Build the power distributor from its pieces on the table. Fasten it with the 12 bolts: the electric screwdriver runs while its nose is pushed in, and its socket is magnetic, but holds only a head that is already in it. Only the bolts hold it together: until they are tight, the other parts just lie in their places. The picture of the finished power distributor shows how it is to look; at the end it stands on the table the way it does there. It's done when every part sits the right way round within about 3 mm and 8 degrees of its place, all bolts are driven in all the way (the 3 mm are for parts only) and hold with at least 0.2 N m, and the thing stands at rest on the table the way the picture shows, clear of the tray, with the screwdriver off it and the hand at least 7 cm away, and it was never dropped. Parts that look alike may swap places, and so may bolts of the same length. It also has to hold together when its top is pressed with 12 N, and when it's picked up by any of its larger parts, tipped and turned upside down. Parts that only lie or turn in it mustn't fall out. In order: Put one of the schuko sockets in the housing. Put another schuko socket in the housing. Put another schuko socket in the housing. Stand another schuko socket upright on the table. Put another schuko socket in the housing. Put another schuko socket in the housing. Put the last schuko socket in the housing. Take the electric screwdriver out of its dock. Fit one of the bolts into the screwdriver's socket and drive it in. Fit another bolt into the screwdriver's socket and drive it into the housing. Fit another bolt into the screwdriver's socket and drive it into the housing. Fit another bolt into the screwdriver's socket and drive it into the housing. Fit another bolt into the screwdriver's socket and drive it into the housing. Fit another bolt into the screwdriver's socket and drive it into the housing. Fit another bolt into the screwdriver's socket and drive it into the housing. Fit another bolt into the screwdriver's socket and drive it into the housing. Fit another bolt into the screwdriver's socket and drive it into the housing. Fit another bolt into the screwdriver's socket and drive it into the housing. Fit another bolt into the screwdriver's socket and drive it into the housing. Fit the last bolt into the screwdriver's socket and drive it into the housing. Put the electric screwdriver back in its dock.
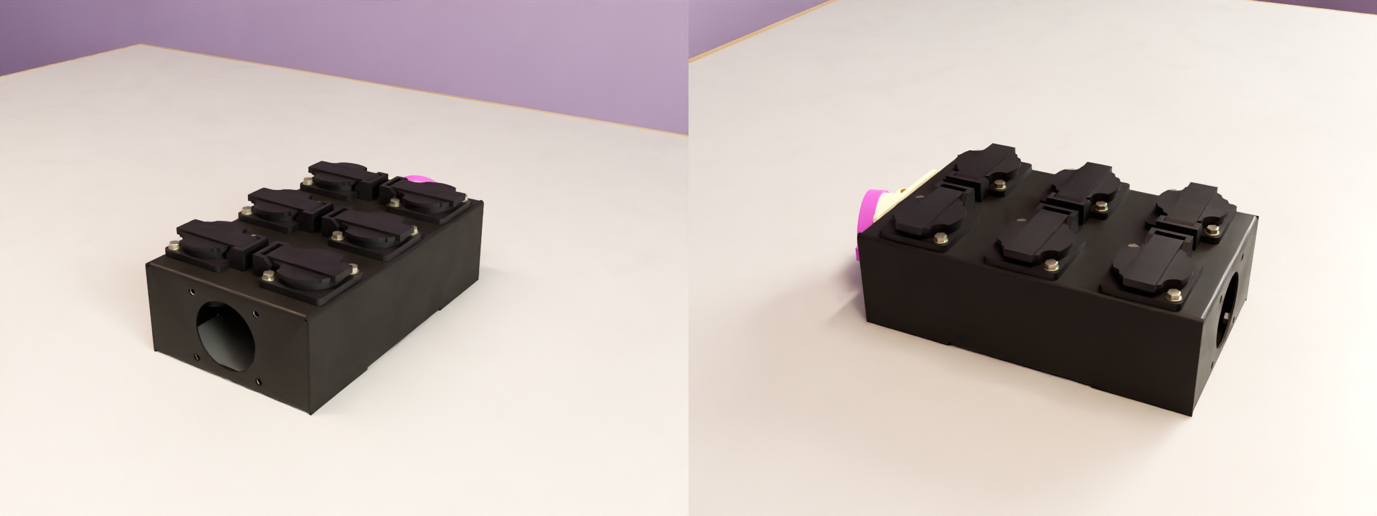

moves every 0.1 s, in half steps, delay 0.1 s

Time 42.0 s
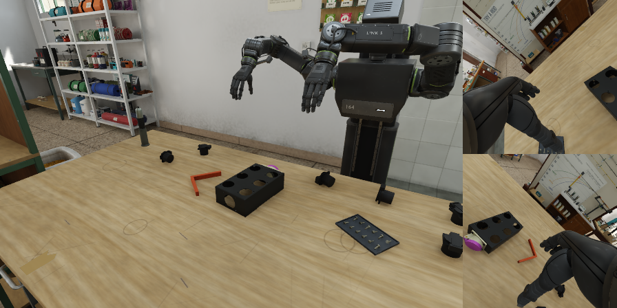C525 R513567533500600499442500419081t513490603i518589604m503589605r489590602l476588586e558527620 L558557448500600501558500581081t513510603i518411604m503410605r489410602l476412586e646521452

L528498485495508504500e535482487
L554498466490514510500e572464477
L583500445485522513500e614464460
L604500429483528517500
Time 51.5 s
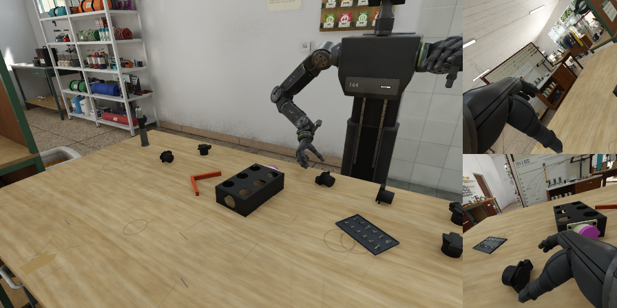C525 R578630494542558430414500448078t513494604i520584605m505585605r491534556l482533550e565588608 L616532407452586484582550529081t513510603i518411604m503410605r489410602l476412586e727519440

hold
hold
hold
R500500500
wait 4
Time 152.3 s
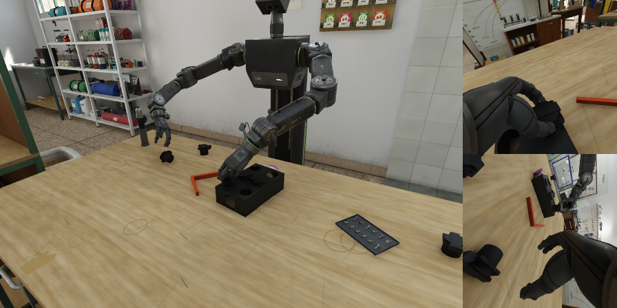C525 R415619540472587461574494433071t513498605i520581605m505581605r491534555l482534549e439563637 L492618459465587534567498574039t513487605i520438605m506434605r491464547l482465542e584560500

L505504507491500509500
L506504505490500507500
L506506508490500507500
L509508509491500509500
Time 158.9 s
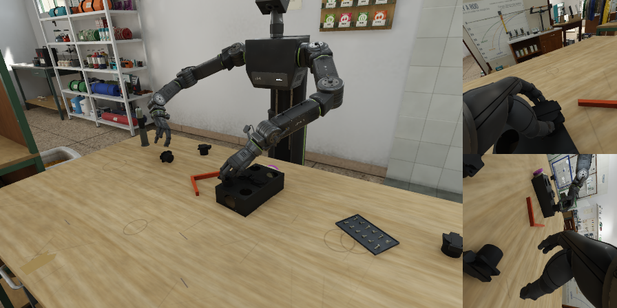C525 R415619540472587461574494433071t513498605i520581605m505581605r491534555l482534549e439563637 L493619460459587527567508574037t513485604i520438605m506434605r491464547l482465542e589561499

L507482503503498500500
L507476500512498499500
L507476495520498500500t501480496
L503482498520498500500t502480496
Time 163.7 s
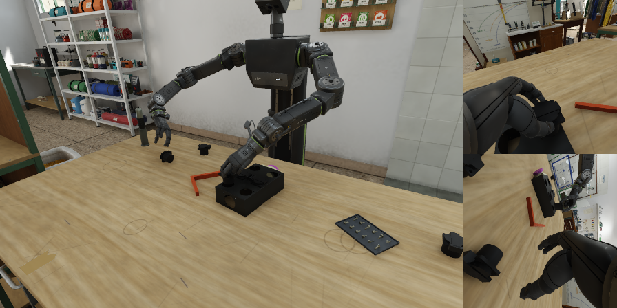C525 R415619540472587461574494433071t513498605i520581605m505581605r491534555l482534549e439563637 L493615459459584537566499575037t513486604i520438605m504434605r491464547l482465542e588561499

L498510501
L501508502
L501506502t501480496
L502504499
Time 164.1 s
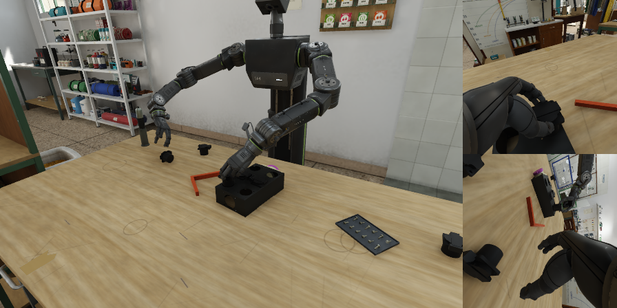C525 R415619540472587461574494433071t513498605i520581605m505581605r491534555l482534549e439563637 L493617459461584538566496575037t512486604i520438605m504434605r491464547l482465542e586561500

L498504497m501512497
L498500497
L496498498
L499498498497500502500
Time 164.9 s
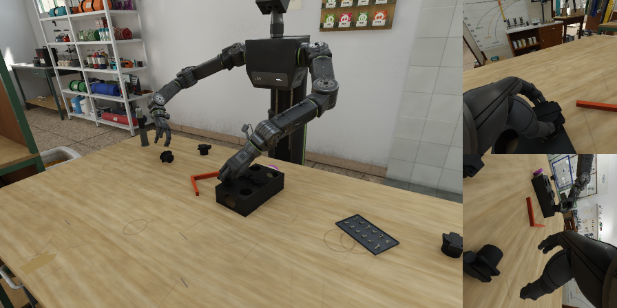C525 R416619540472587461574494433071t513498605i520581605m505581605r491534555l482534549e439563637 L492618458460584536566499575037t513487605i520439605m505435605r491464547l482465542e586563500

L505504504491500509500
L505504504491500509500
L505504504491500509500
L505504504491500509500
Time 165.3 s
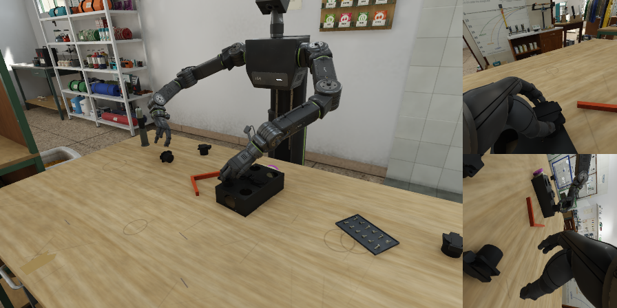C525 R416619540472587461574494433071t513498605i520581605m505581605r491534555l482534549e439563637 L493619459456584532566506575037t513487605i520439605m505436605r491464547l482465542e588564501

L505504504490500507500
L503504505490500507500
L505506507491500509500
L505508507491500509500
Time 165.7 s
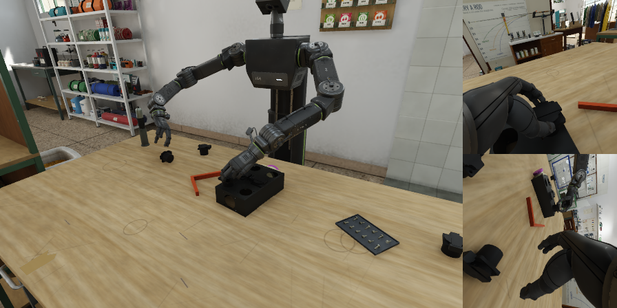C525 R416619540472587461574494433071t513498605i520581605m505581605r491534555l482534549e439563637 L493620459453584528566512575037t514487605i520439605m505436605r491464547l482465542e591565501

L506510505493500507500
L505510504
L503510505
L502510503
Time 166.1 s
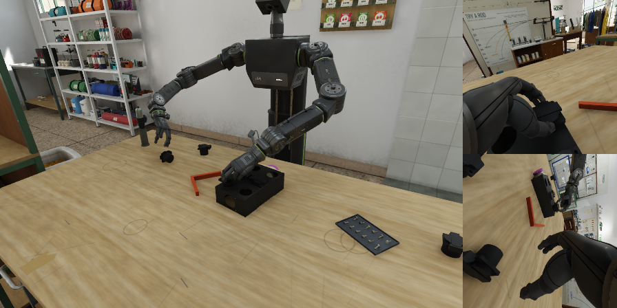C525 R415619540472587461574494433071t513498605i520581605m505581605r491534555l482534549e439563637 L494622459450583526565516574037t513487605i520439605m505436605r491464547l482465542e592567502

L502512503498498501500
L504512502
L504514502
L502512503
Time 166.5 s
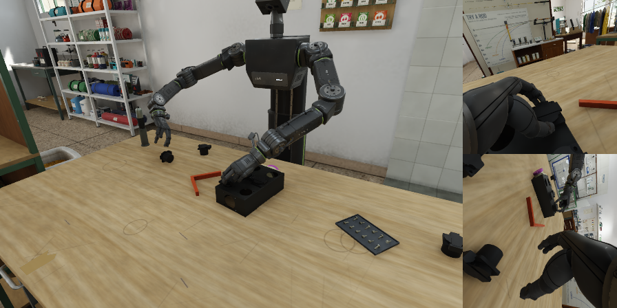C525 R415619540472587461574494433071t513498605i520581605m505581605r491534555l482534549e439563637 L494624460449583525565517574037t513487605i520439605m505435605r491464547l482465542e592569502

L502510503
L502506503
hold
L502504503
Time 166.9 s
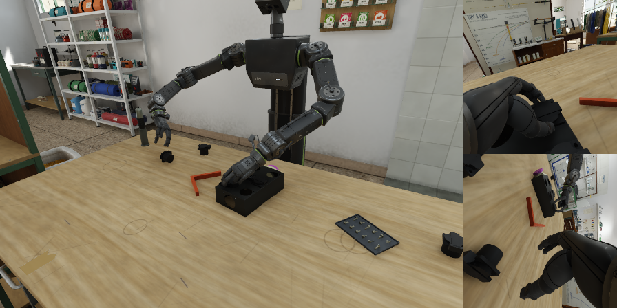C525 R415619540471587461574494433071t513498605i520581605m505581605r491534555l482534549e439563637 L494626460449583525564517575037t513486605i520438605m505435605r491464547l482465542e591570503

hold
hold
hold
hold
hold
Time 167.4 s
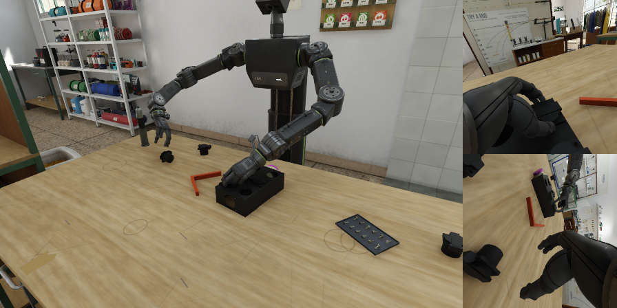C525 R415619540472587461574494433071t513498605i520581605m505581605r491534555l482534549e439563637 L494626460450583525564517575037t514486604i521438605m505435605r491464547l482465542e591570503

hold
hold
hold
hold
hold
hold
hold
hold
hold
hold
Lt499479495
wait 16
Lt498480495
hold
hold
Lt498480496
hold
hold
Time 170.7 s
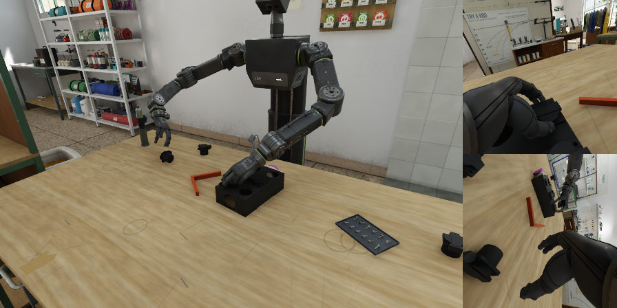C525 R415619540472587461574494433071t513498605i520581605m505581605r491534555l482534549e439563637 L494626460450583525564517575037t513486604i521438605m505435605r491464547l482465542e591570503

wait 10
Rt500498500i500502500m500501500 L501504502t498483497i499508499m500510498
R502498503503510498500 Lt499493499i500503499m500504499
R502496506507522493500m500501500 Lt500501500i500499500m500499500
R501496512512540486500t500497500i500503500m500504500 Lm500499500
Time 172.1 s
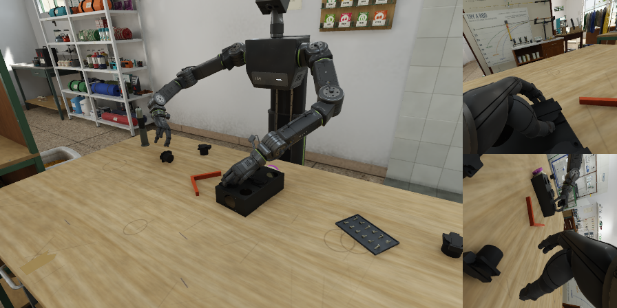C525 R415619541471589465568494427075t512496604i520583605m506582605r491534555l482534549e439562638 L494626460450583525564517575039t515487604i521437605m505433605r491464547l482465542e591570503

R500494514516556478500 L501502504t499502500i500498500m500499500
R498494518517566473500 Lt499503500i500497500m500498500
R498494518516570471500 L501500504t499506500i500494500m500496500
R498494521514572468500 L501488504t498511500i500490500m500492499r500500503l500501501
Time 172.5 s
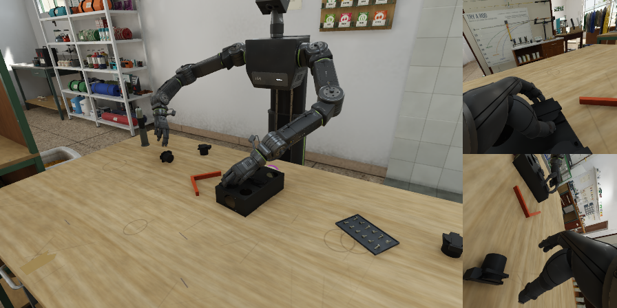C525 R415618544474595482541494409080t512493604i520586605m506586605r491534555l482534549e438558640 L494626460450583525564517575042t515488604i521434605m506431606r491464547l482465542e591570503

R496496522511574467500 L502472503t497512500i499492500m500494500r500502505l500502504e506478488
R496496522507574465500l501499501 L504458502t497510500m500497500r500501504
R496496525503574466500 L504454502t499501500r500501504l500501504
R496496525500574466500 L502464503t500498500r500501504l500500504
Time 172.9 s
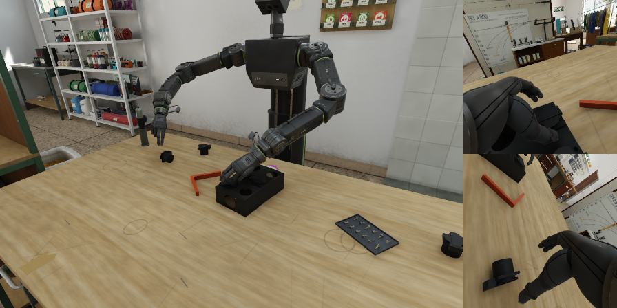C525 R414618549491600496493495400080t512493604i520586605m506586605r491534555l482533550e438556643 L494620460449583524564517575060t512498604i520426605m506425605r491465553l482467547e593566501

R494496526497574465500 L502478503l501500504
R496498525494572465500 Lt500498500
R497498527491572467500e502494523
R499504526489564471500
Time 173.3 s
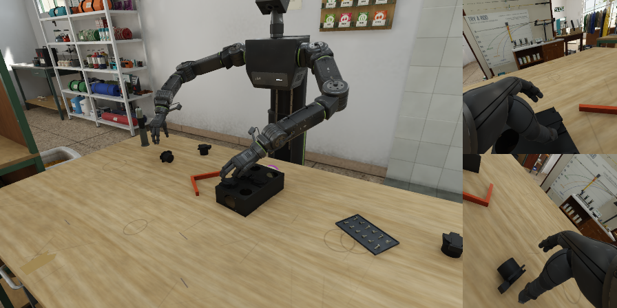C525 R414618553507600494456498410080t512493604i520586605m506586605r491534555l482533550e438555647 L494618460449583525564517575058t512496604i520426605m506425605r491466555l483467550e594564500

R499514523489552478500
R502526516492534486500
R503536510
R503532505
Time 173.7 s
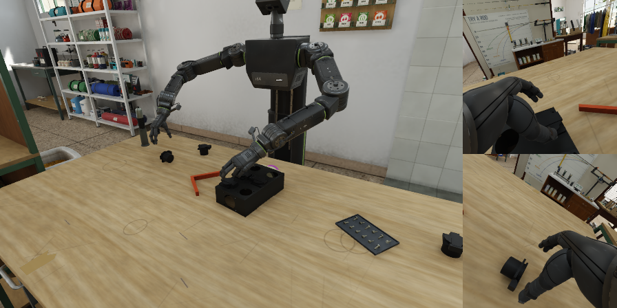C525 R414622556515598486436499423080t512493604i520586605m506586605r491534555l482533550e439556649 L494618460449583525564517575058t512496604i520426605m506425605r491466555l483467550e594564500

hold
hold
hold
hold
hold
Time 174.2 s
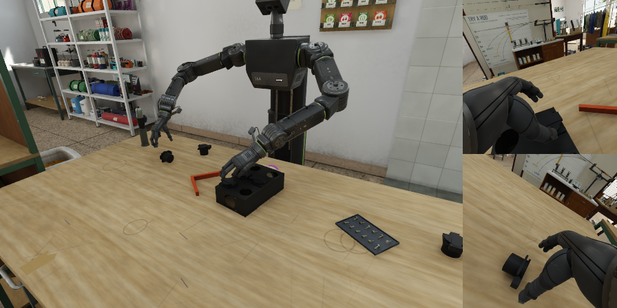C525 R414624556515598486435499424080t512493604i520586605m506586605r491534555l482533550e439557649 L494618460449583525564517575058t512496604i520426605m506425605r491466555l483467550e594564500

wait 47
R502510499
R502526496499498498500
R503544493
R503554490499496498500
R503554490
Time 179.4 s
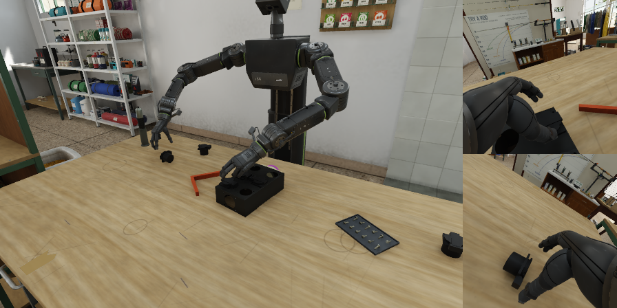C525 R414629555516598486436499423080t512493604i520586605m506586605r491534555l482533550e439560647 L494618460449583525564517575058t512496604i520426605m506425605r491466555l483467550e594564500

R504548492
R507538495
R509532496
R506522498
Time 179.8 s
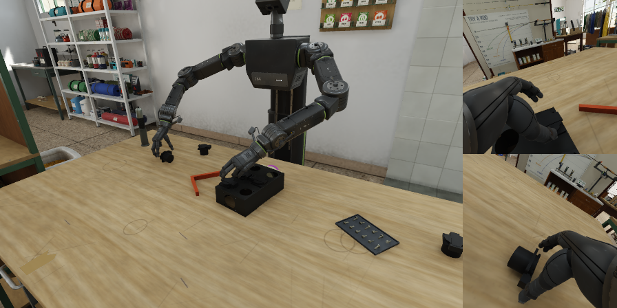C525 R415637553517598486437500422080t512493604i520586605m506586605r491534555l482533550e440564644 L494618460449583525564517575058t512496604i520426605m506425605r491466555l483467550e594564500

hold
hold
hold
Rt500502500i500498500m500499500
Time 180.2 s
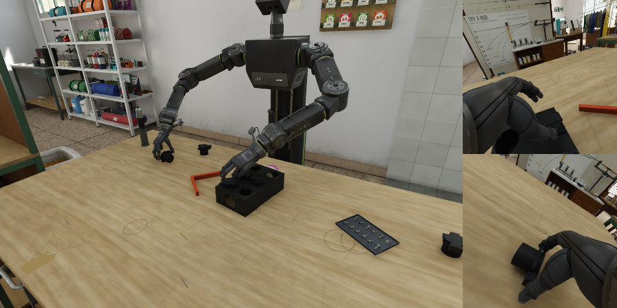C525 R415640553516598486437499422080t512493604i520586605m506586605r491534555l482533550e441565643 L494618460449583525564517575058t512496604i520426605m506425605r491466555l483467550e594564500

Rt500505500i500495500m500496500
Rt500505500i500495500
Rt500504500i500495500m500495500
Rt500504500i500495500m500495500
Rt500505500i500495500m500495500
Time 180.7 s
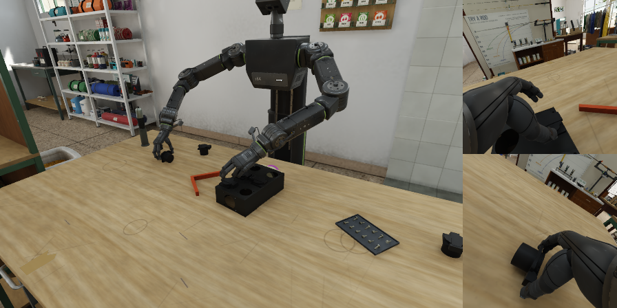C525 R415640553516598486437499422068t513499605i520579605m505581605r491534555l482533550e441565643 L494618460449583525564517575058t512496604i520426605m506425605r491466555l483467550e594564500

Ri500495500m500495500
Rt500505500i500495500m500495500
Rt500502500i500499500m500495500
Rt500503500i500499500m500499500
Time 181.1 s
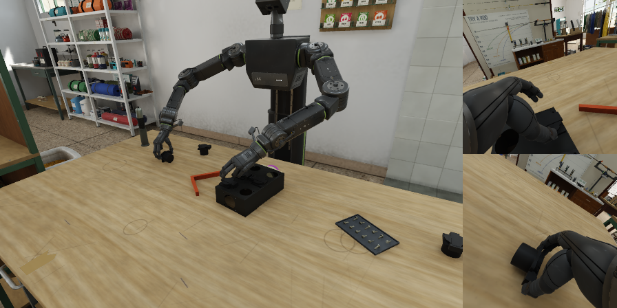C525 R415640553516598486437499422060t513502604i520575605m505575606r491534555l482533550e441565643 L494618460449583525564517575058t512496604i520426605m506425605r491466555l483467550e594564500

Rt500512500i500495500m500496499r500500499l500500499
Rt501520499i499491500m500492499r500500497l500500498
Rt501523499i499489500m500490499
Rt501523498i499487500m500488499l501500498
Rr500500498l501500498
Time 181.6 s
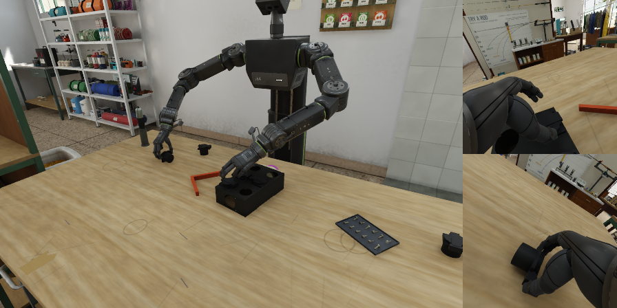C525 R415640553516598486437499422057t512505605i520574605m506575605r491534552l483533548e441565643 L494618460449583525564517575058t512496604i520426605m506425605r491466555l483467550e594564500

Rr500500498
Rr500500498l500500498
Rr500500498l500500498
R503494500r500501498
R503478500501498502500r500501498l500501498
R502464499503496505500r500501498
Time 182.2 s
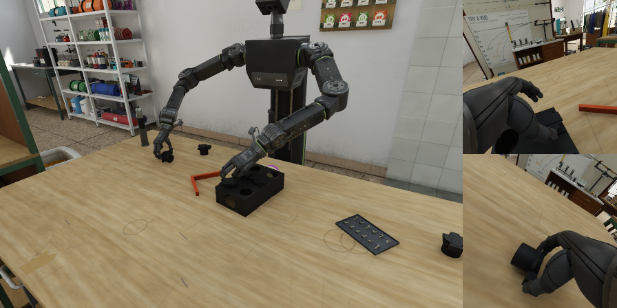C525 R415639553516598486437500422057t512505605i520573606m506575605r491535549l482533544e441565643 L494618460449583525564517575058t512496604i520426605m506425605r491466555l483467550e594564500

R503460498510486517500m499489498
R506468498518474529500t502523497r500501499l500501499
R509480499526462543500r500501499
R509488499527456552500
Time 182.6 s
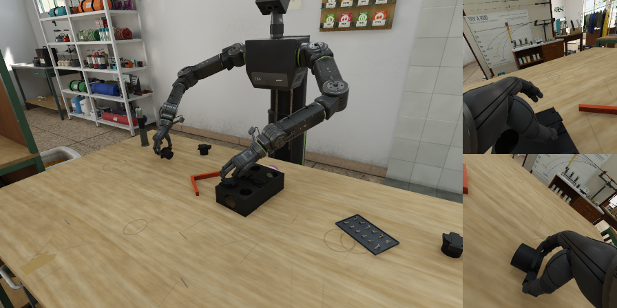C525 R415634553503600496447498415057t513504605i520573606m505575605r491536547l482534543e440562643 L494618460449583525564517575058t512496604i520426605m506425605r491466555l483467550e594564500

R509492499525454559500m500489499e498496484
R510494497521452561500t501523498
R512496499518452563500
R511498502515452563500
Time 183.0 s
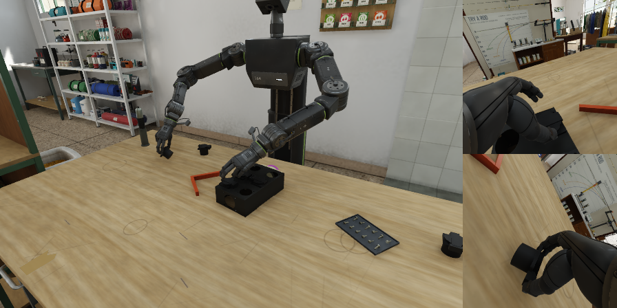C525 R415632553468595506474497404057t513504604i520573606m505575605r492536547l482535543e440562642 L494618460449583525564517574058t512496604i520426605m506425605r491466555l483467550e594564500

R510498503511454563500
R508498504505454565500
R509500506501452566500
R509500506498452566500
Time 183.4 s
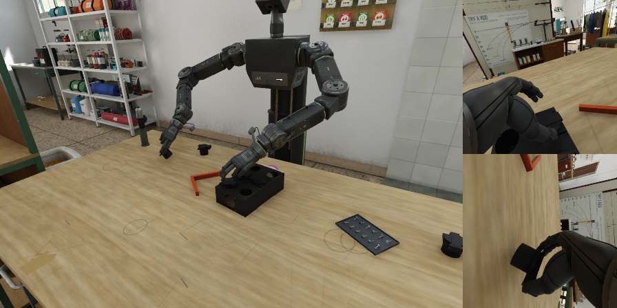C525 R415632553432573494506497400057t513504605i520573606m505574605r492536547l482535543e441564645 L494618460449583525564517574058t512496604i520426605m506425605r491466555l483467550e594564500

R507500507493452566500
R506502505490454561500i499489499
R505506507488460553500e514524520
R505512507491470539500
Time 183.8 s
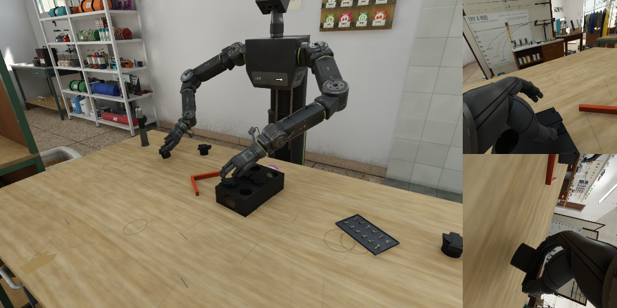C525 R415631553416548473529498404057t513504605i519573605m505574605r492536547l482535543e444568649 L494618460449583525564517575058t512496604i520426605m506425605r491466555l483467550e594564500

R505520504493482525500
R504524502
R504518502
hold
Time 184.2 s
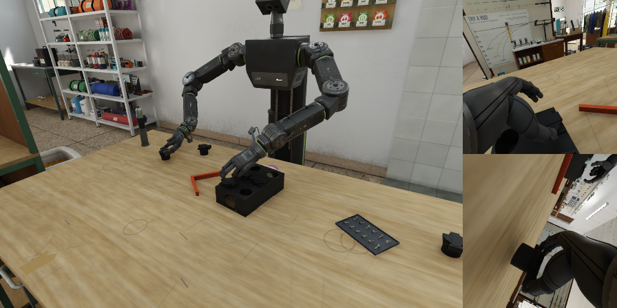C525 R416635553414538465537499407057t513504605i519573605m505574605r492536547l482535543e445572649 L494618460449583525564517575058t512496604i520426605m506425605r491466555l483467550e594564500

hold
hold
Rt500523498
hold
hold
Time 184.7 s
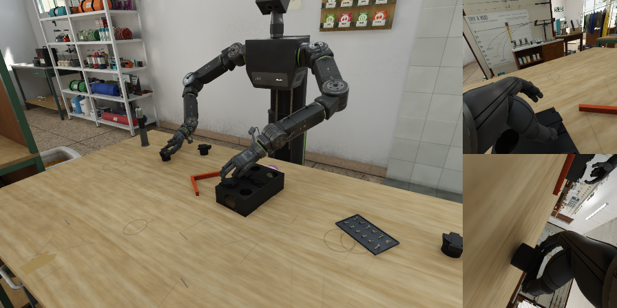C525 R416635553414538466537499407057t512504605i519573605m505574605r492536547l482535543e445572649 L494618460449583525564517575058t512496604i520426605m506425605r491466555l483467550e594564500

Ri500489500
hold
R501500502
R500504500
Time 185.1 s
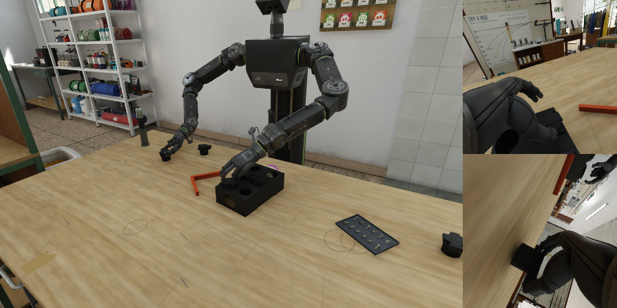C525 R416635553414538466537499407057t512504605i520573606m505574605r492536547l482535543e445572649 L494618460449583525564517575058t512496604i520426605m506425605r491466555l483467550e594564500

R500508500
R502510499
R503510500
R501510502t502523497
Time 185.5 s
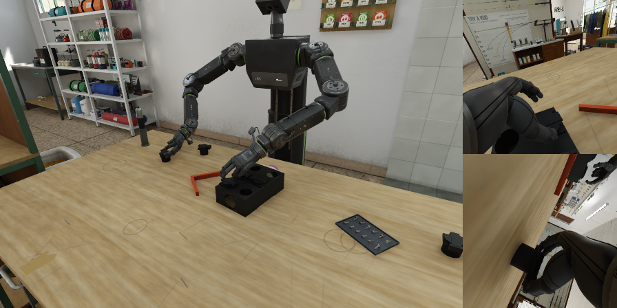C525 R416637553414538465537499407057t511504605i520573606m505574605r492536547l482535543e446573649 L494618460449583525564517575058t512496604i520426605m506425605r491466555l483467550e594564500

R501498502t503523498
hold
hold
hold
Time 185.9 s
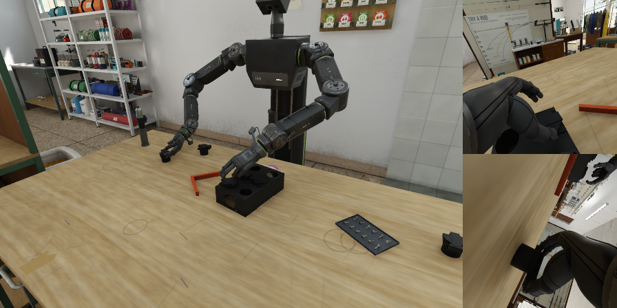C525 R416637553414538465537499407057t512504604i520573606m505574605r492536547l482535543e446573649 L494618460449583525564517575058t512496604i520426605m506425605r491466555l483467550e594564500

hold
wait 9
Rt503523498i499489499
hold
hold
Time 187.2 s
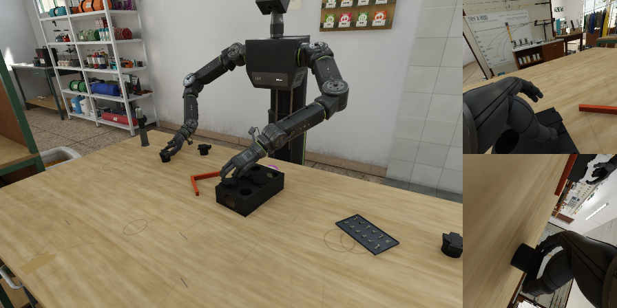C525 R416637553414538466537499407057t513504605i520573605m505574605r492536547l482535543e446573649 L494618460449583525564517575058t512496604i520426605m506425605r491466555l483467550e594564500

hold
Rt502524498
hold
hold
Rt501523498
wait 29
Rt501523498
hold
hold
hold
hold
hold
hold
hold
hold
hold
hold
hold
hold
hold
hold
hold
hold
hold
hold
hold
hold
hold
hold
hold
hold
Rt500518499i499491500m500492499 L503496500499500498500
Rt500506500i500497500m500497500 L508492497496498491500
Rt500499500i500501500m500501500 L516484491490494480500
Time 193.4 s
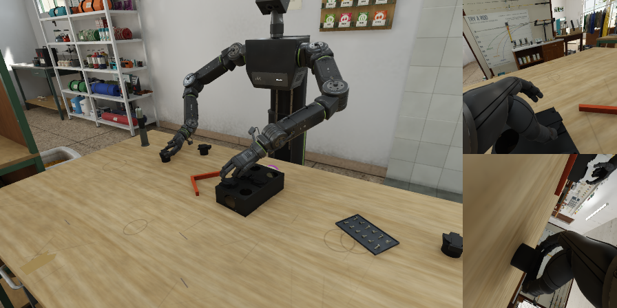C525 R416637553414538466537499407057t512504605i520573605m505574605r492536547l482535543e446573649 L494618460450583524565517574058t512496604i520426605m506425605r491466555l483467550e594563500

Rt500499500i500501500m500501500 L527474483483490463500
Rt500499500i500502500m500502500 L539466475477486450500
Rt500498500i500502500m500502500 L544462469472484441500
R504494502t500495500i500506500m500505500r500499501l500500501 L544462469472484441500
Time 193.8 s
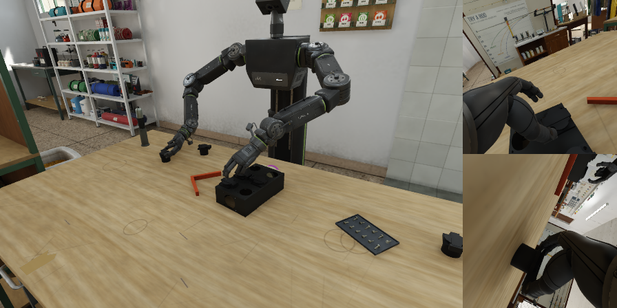C525 R416637553414538466537499407062t512502604i520575605m505577605r492536547l482535543e446573649 L499615456468594514563511577057t512496604i520426605m506425605r491466555l483467550e594554497

R513482505t500492500i500509500m500508500r500498503l501498502 L537466473477486447500
R524468510t500494500r500499505l500499504 L528472480484490460500
R532456514502500496500r500499504l500499503 L517482490490494475500
R535452514503504490500
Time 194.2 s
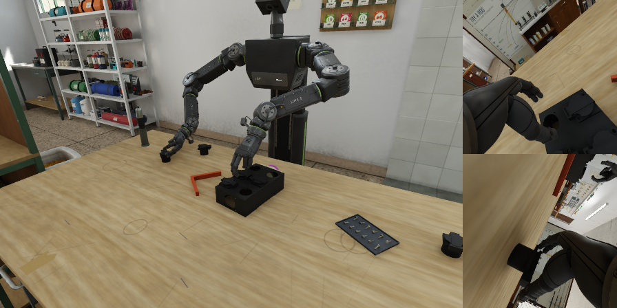C525 R418634554414538466537499407078t512494604i520584605m505584605r492534551l482533546e445570651 L505610451495600500559503581057t512496604i520426605m506425605r491466555l483467550e591549496

R526454509509510474500r500500502l500500501
R515460504514514458500r500500502l500500501 L503500500
R506464501518518443500r500500503l500500503 L503500500
R500466500519522434500
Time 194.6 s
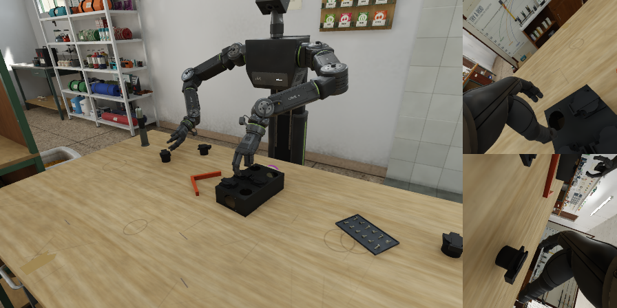C525 R422627555420553473531499405078t512494604i520585605m505585605r492534553l482533547e442563653 L506609451498600498559503581057t512496604i520426605m506425605r491466555l483467550e590548496

R499468498518522428500
R496470498515524425500
R496470498514524423500
R495470496511524423500
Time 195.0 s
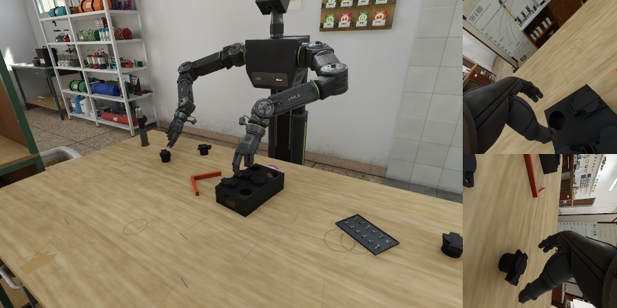C525 R421623556446583489518499402078t512494604i520585605m505585605r492534555l482533550e439554651 L506609451498600499559502581057t512496604i520426605m506425605r491466555l483467550e590548496

R495470496508524425500
R495472496505524428500
R496476498503520439500
R499482498501514453500
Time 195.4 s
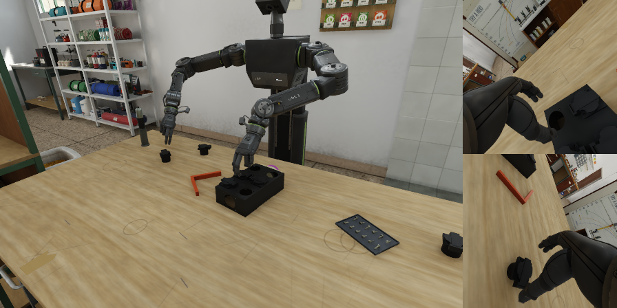C525 R421619555484599499503499400078t512494604i520585605m505585605r492534555l482533550e437550648 L506609451498600499559502581057t512496604i520426605m506425605r491466555l483467550e590548496

R500488500499508471500
hold
R503498500
hold
